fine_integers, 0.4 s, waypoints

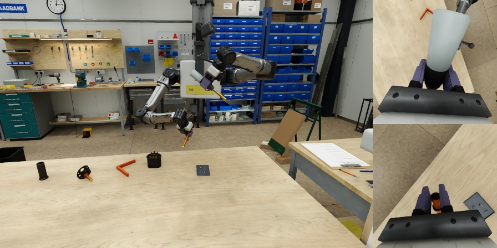R 351 -34 180, -55 22 -81, 37 93 0, 20. L 574 92 533, -10 -57 -82, -98 18 0, 37. Base. Camera 1669 213 689, -93 -19 -32, -19 98 -1
35101,-3362,17972,-4756,-24708,-1575,1999,57371,9246,53255,16835,-20108,5342,3744,0,0,0

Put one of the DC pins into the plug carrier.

36684,-10191,19802,-8835,-21485,-4059,0,57439,9284,53376,16817,-20103,5355,0,6,3,0
